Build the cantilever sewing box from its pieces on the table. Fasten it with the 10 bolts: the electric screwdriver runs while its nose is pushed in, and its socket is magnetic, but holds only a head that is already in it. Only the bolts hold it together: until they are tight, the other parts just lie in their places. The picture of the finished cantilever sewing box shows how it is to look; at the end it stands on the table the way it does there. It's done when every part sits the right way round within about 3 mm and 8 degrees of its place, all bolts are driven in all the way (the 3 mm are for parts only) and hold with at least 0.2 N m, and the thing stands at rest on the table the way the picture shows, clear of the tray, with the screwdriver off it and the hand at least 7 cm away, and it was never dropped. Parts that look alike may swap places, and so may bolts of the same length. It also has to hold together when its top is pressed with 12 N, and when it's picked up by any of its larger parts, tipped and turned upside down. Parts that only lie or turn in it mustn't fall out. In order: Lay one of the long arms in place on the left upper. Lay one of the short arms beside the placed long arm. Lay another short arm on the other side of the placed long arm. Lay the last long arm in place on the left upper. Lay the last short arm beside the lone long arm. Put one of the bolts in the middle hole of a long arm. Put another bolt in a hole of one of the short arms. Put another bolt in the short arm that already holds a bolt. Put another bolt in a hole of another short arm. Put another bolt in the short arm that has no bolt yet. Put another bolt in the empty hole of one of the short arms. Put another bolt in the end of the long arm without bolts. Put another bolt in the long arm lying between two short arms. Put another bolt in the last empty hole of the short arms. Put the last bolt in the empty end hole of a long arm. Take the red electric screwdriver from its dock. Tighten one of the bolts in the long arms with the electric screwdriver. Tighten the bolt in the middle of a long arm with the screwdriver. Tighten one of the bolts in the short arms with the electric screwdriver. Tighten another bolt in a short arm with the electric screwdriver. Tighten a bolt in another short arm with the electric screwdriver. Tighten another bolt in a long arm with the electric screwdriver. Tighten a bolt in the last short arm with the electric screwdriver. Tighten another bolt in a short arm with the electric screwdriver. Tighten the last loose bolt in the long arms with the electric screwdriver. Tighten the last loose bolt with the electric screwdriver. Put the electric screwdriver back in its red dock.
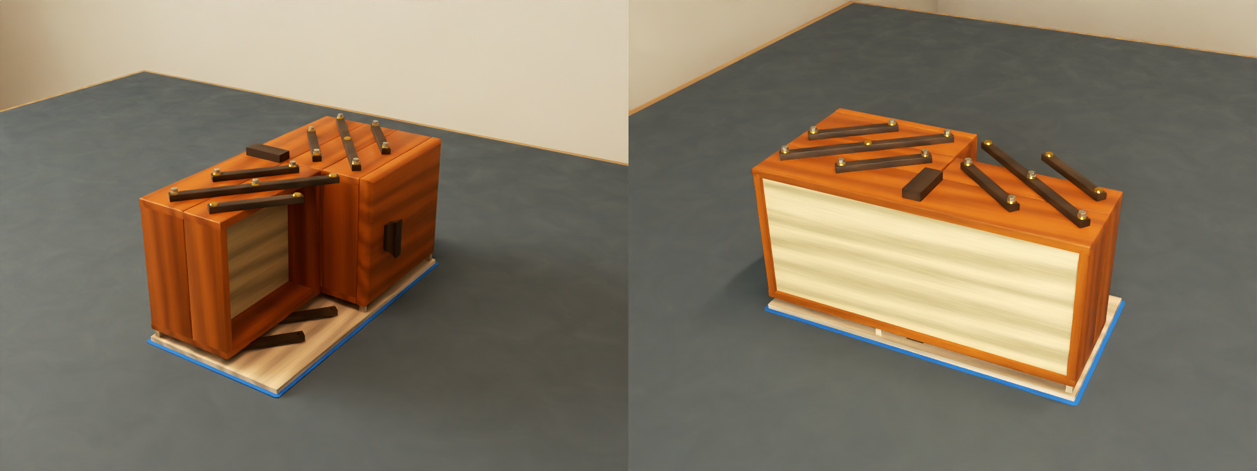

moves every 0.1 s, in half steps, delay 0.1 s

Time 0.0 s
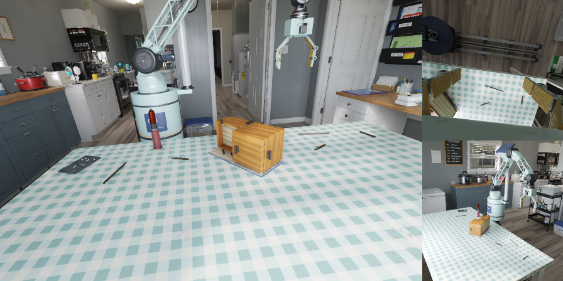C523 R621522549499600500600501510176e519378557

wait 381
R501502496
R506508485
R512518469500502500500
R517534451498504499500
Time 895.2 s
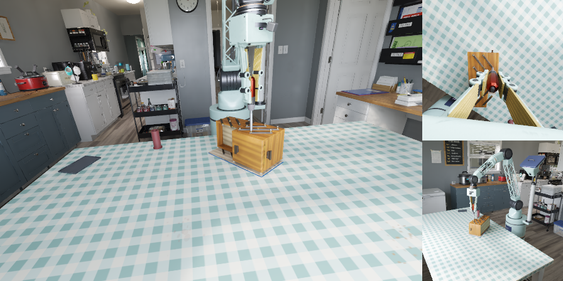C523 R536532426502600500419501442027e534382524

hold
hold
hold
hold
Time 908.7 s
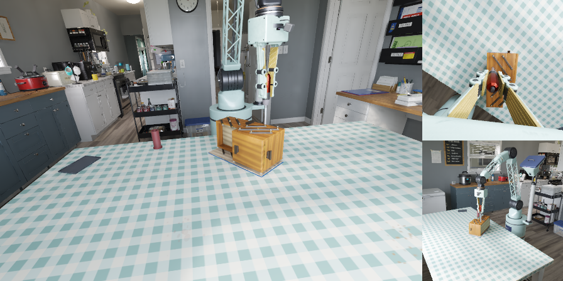C523 R554532441501600501419501442027e539378535

R500506500
hold
hold
hold
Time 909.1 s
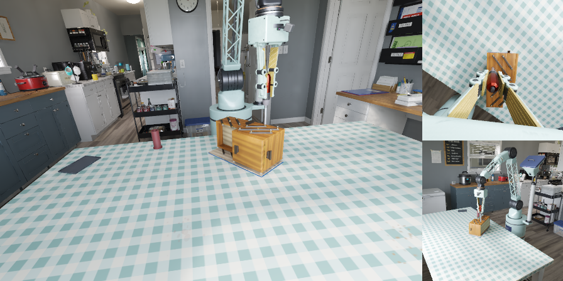C523 R554532441501600501419501442027e539378535

hold
hold
hold
hold
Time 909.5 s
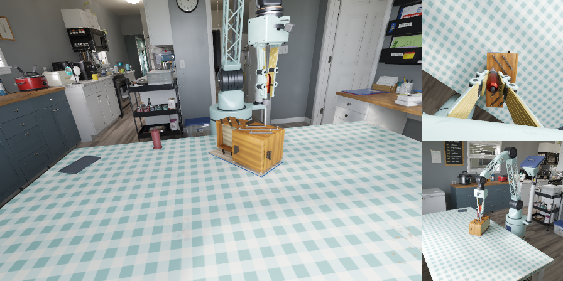C523 R554532441501600501419501442027e539378535

R500506500
hold
hold
R500506500
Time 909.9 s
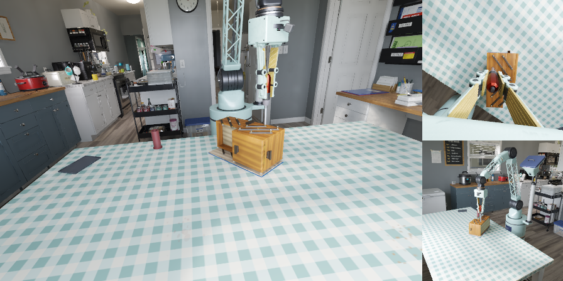C523 R554532441501600501419501442027e539378535

hold
hold
hold
R499506502
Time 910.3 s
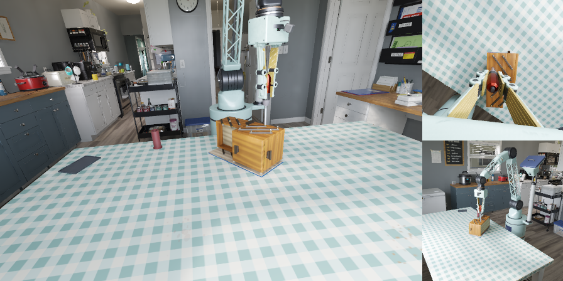C523 R554533441501600501419501442027e539378535

hold
R500506500
hold
hold
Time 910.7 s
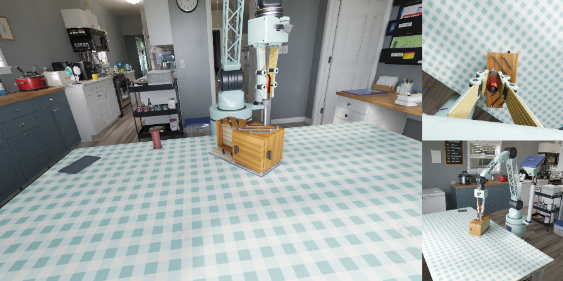C523 R554533440501600501419501442027e539378535

hold
hold
R500506500
hold
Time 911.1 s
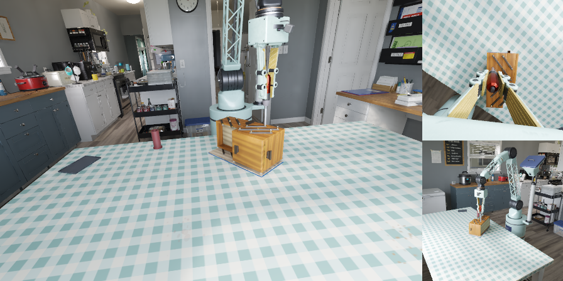C523 R554533441501600501419501442027e539378535

hold
R500506500
hold
hold
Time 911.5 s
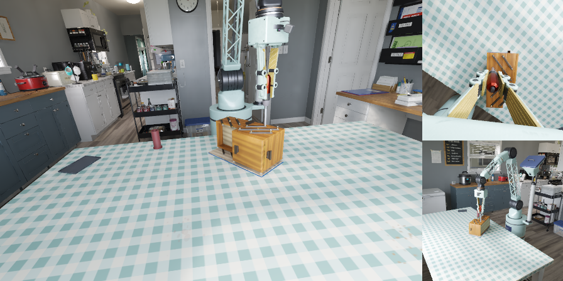C523 R554533441501600501419501442027e539378535

R500506500
hold
hold
R500506500
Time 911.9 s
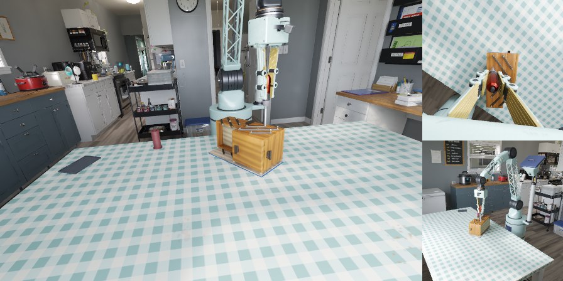C523 R554533440501600501419501442027e539379535

hold
hold
R500506500
hold
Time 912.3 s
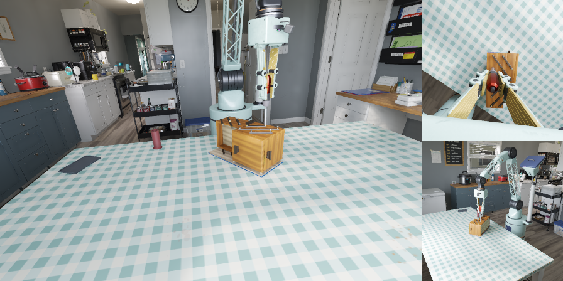C523 R554533441501600501419501442027e539379535

R498506499
hold
hold
R500506500
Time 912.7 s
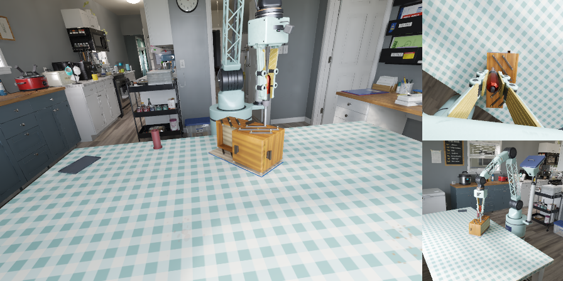C523 R554533440501600501419502442027e539379534

hold
hold
R498506499
hold
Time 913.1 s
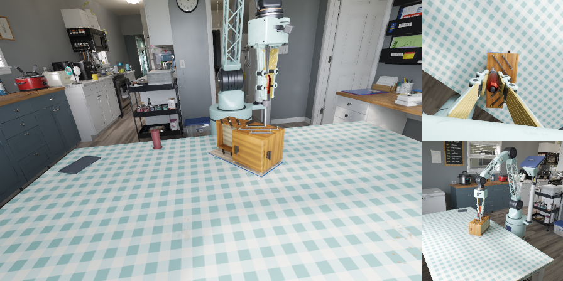C523 R554533440501600501419502442027e539379534

hold
hold
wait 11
R500502500
R500498500
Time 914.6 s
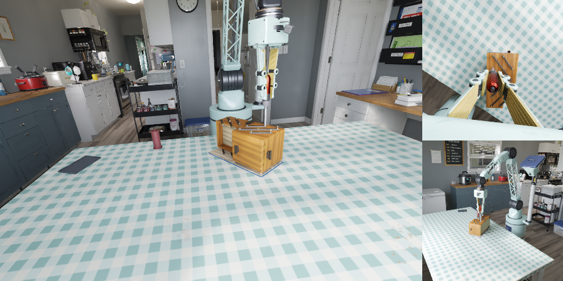C523 R554533440501600501419502442027e539379534

R500492500
R500486500
R501478498
R510478490
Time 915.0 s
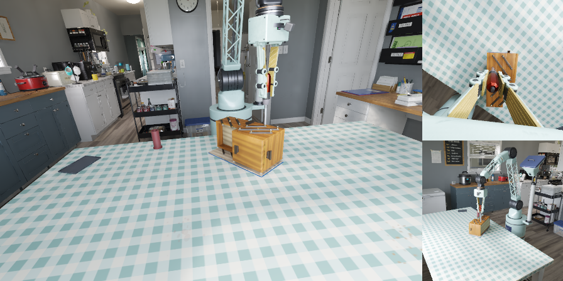C523 R554530440501600501419501442027e539378536

R523486475
R532496469
R533502467
R523504475
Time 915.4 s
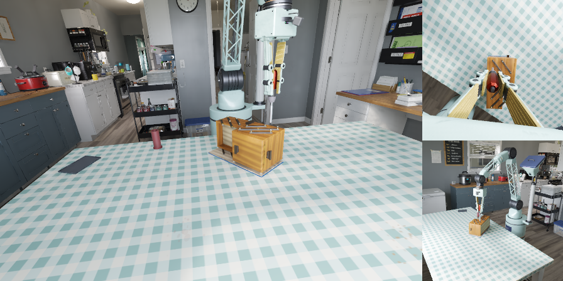C523 R560529434500600501419501442027e542380531

R512504486
R505504496
hold
hold
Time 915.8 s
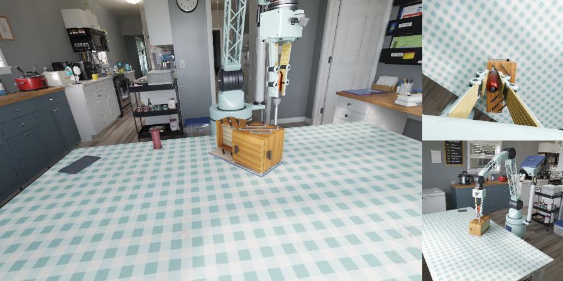C523 R561530432501600501419501442027e542380529

hold
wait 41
R501498498
R503500495
R506502492
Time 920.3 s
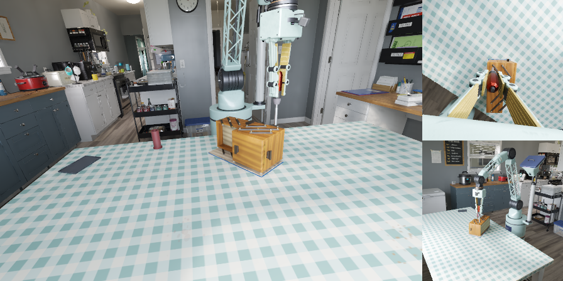C523 R562530432501600500419501442027e542380529

R507502490
R506500492
R503502495
R501504498
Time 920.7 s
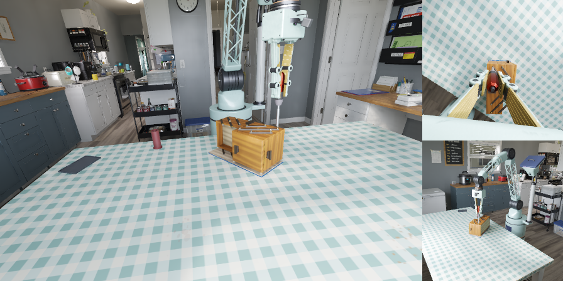C523 R563531430501600501419501442027e543381527

R499504502
R499506502
R500508500
R500508500
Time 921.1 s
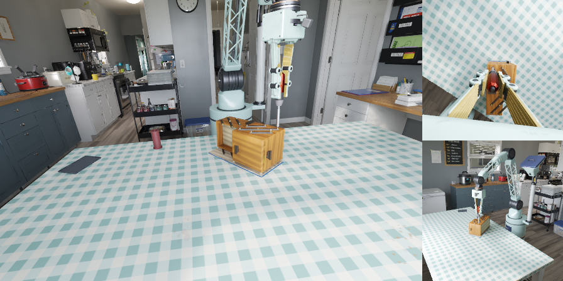C523 R563531430501600500419501442027e543381527

R500508500
R499508502
R500510500
hold
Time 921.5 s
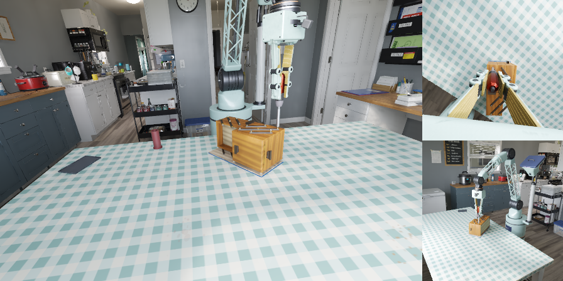C523 R563532430501600500419501442027e543381526

R500508500
hold
hold
hold
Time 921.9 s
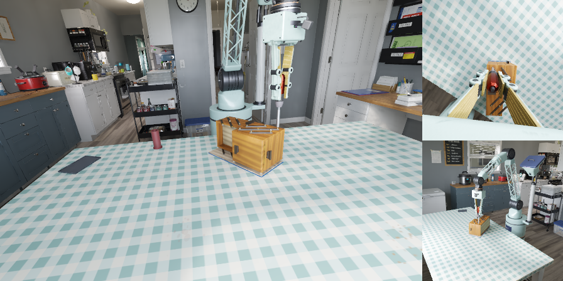C523 R563532430501600501419501442027e543381526

hold
hold
hold
hold
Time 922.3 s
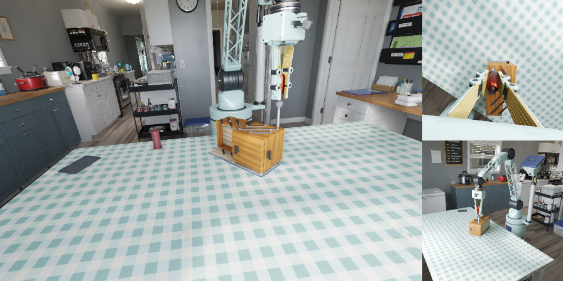C523 R563532430501600501419501442027e543381526

hold
hold
hold
hold
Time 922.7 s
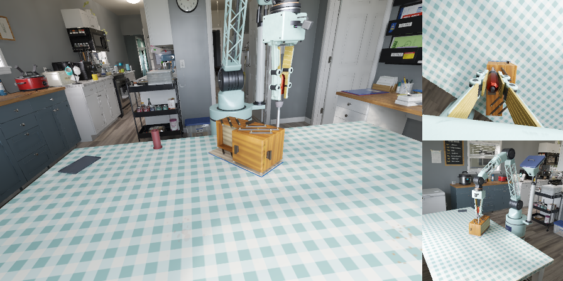C523 R563532430501600501419501442027e543381526

hold
R500506500
hold
R500508500
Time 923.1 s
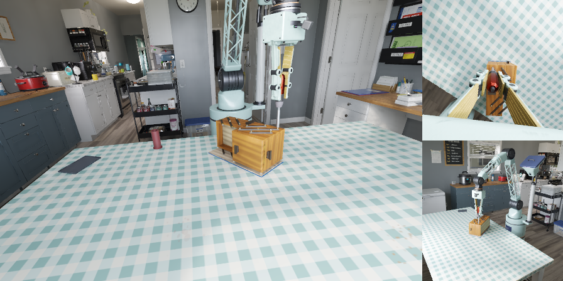C523 R563532430501600501419501442027e543381526

hold
hold
hold
hold
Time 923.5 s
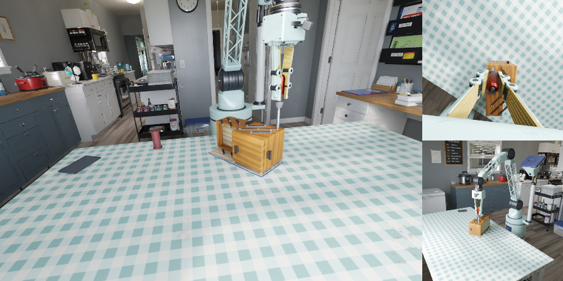C523 R563533430501600501419501442027e543381526

hold
hold
hold
hold
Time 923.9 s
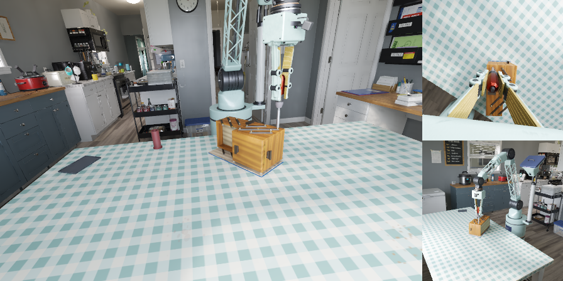C523 R563533430501600501419501442027e543381526

hold
hold
R500508500
hold
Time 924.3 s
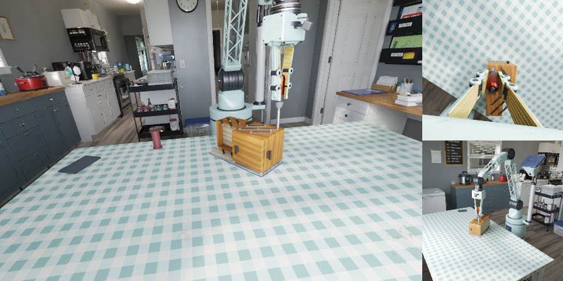C523 R563533430501600501419501442027e543381526

hold
hold
hold
hold
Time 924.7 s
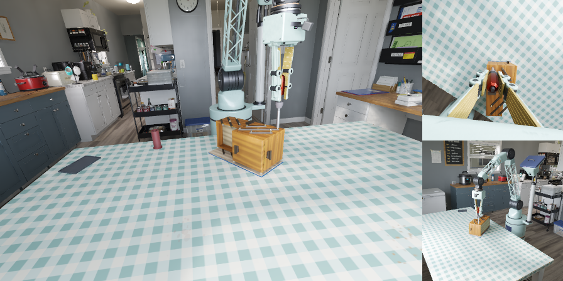C523 R563533430501600501419501442027e543382525

hold
hold
hold
hold
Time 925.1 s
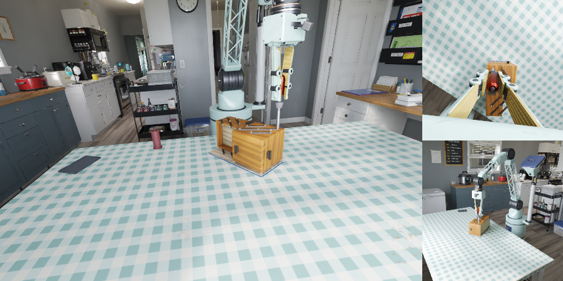C523 R563533430501600501419501442027e543382525

R499508502
hold
hold
R498506499
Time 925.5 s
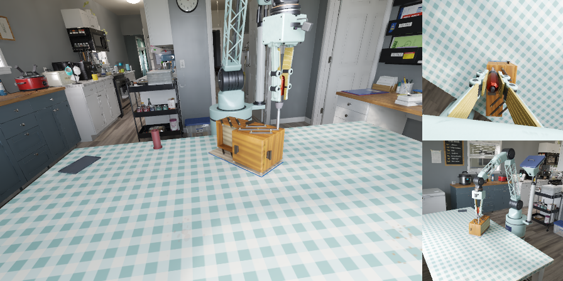C523 R563533430501600500419501442027e543381526

hold
hold
hold
hold
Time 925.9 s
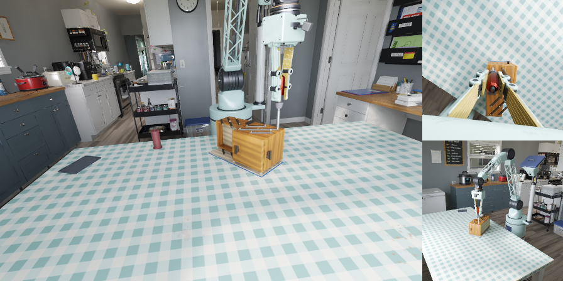C523 R563533430501600501419501442027e543382525

R500506500
hold
R500508500
hold
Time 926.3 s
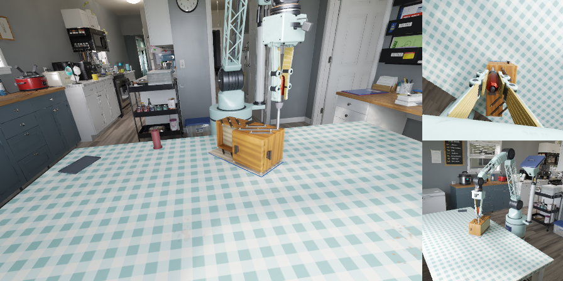C523 R563533430501600501419501442027e543382525

hold
hold
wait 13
R500504500
R500500500
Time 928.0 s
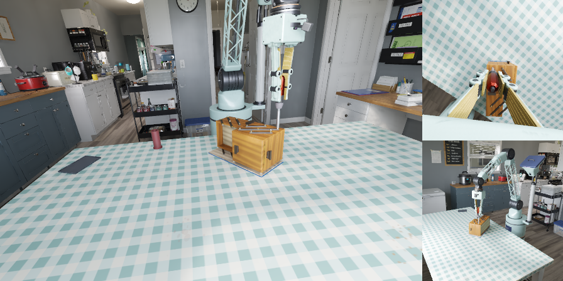C523 R563533430501600501419501442027e543382525

R500494500
R499488502
R497482500
R491476496
